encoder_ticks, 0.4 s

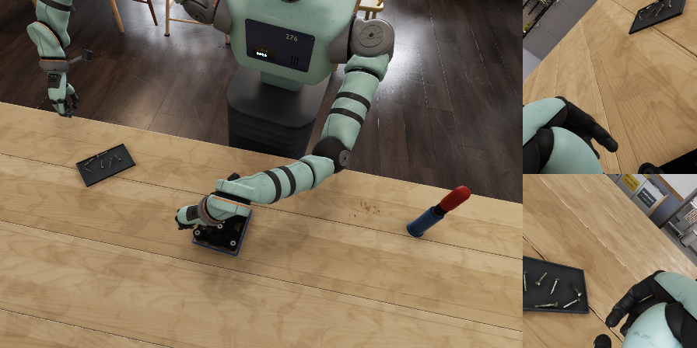R joints -19 136 -27 102 37 32 66, 416 -510 884, -2 9 -100, 97 24 0, 4, tips 15 27 90, 15 52 92, 5 36 62. L joints 70 12 -29 62 83 -89 -4, 606 -45 855, -1 0 -100, -34 94 0, 17, tips 13 -19 105, 13 -60 105, 6 -37 62. Torso joints 191. Base. Camera 846 158 1554, -53 -12 -84, -32 94 7
1828,3596,1740,3206,2464,2413,2803,4,15,27,90,15,52,92,5,36,62,2849,2182,1723,2756,2993,1038,2007,17,13,-19,105,13,-60,105,6,-37,62,191,0,0,2048

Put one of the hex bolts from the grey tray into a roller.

2148,3464,1618,3383,2621,1947,2800,0,16,38,85,17,42,86,5,36,60,2849,2181,1723,2755,2992,1038,2006,16,13,-19,105,13,-60,105,6,-37,62,191,0,0,2048
